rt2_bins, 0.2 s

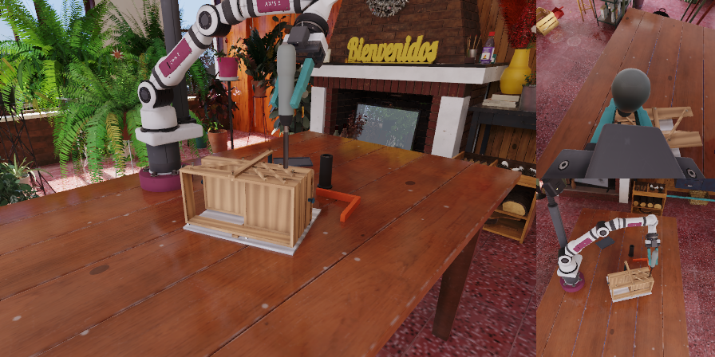R 538 0 316, 17 -61 -77, -97 -26 0, 29. Camera 954 -446 395, -67 65 -36, 69 72 -1

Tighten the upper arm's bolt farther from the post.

0 123 141 128 128 128 128 254
